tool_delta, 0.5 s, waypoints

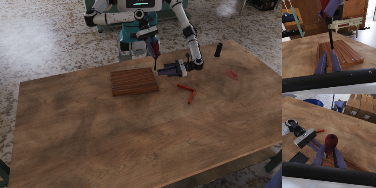R 98 699 1051, 41 70 -59, -82 0 -57, 29. L 125 830 1042, -98 20 -7, -8 0 100, 15. Base. Camera 1693, 0 70 71, 100 0 0

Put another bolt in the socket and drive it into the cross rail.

R468497531500500500472 L472474525501465500497 B500500500
